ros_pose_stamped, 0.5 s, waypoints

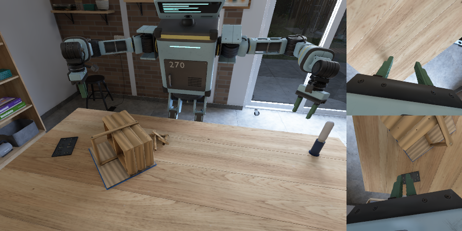R 498 -433 1061, 0 0 -100, 93 37 0, 10. L 358 596 1000, 9 -12 -99, -80 -60 0, 57. Base. Camera 1213 163 1468, -82 -18 -54, -21 98 0
right_pose: {position: {x: 0.4977, y: -0.4335, z: 1.0606}, orientation: {x: -0.563, y: -0.826, z: -0.001, w: 0.000}}
right_gripper: {position: 0.0101}
left_pose: {position: {x: 0.3579, y: 0.5965, z: 1.0003}, orientation: {x: 0.891, y: -0.447, z: 0.068, w: 0.034}}
left_gripper: {position: 0.0574}
base: {forward: 0.0000, left: 0.0000, turn_left: 0.000}

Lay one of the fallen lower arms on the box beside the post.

right_pose: {position: {x: 0.4979, y: -0.4336, z: 1.0619}, orientation: {x: -0.563, y: -0.826, z: -0.002, w: 0.000}}
left_pose: {position: {x: 0.3643, y: 0.4773, z: 0.9873}, orientation: {x: 0.961, y: -0.276, z: 0.032, w: 0.008}}
left_gripper: {position: 0.0483}
